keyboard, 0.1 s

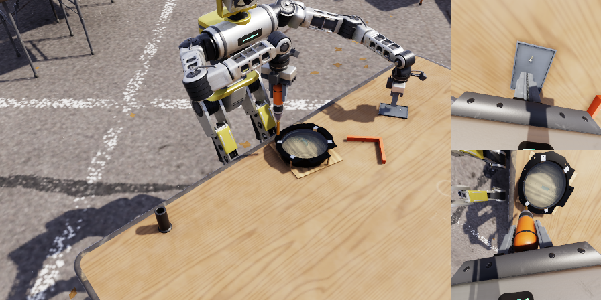R 115 918 1237, 0 100 0, 85 0 -53, 36. L 616 1152 1452, 0 100 0, -35 0 -94, 2. Base. Camera 1188, -5 68 73, 100 8 0

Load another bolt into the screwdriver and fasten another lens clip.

R> x10 L> r2 x2
